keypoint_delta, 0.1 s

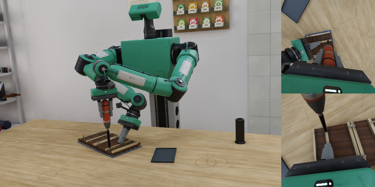R -131 488 1354, -47 79 -40, -65 -1 76, 0. L -181 342 1311, 0 100 0, -94 0 -33, 34. Base. Camera 528, -1 19 98, 100 8 0

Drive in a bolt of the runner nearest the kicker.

R499503500501500500501500500 L500504500532500511469500488 B500500500
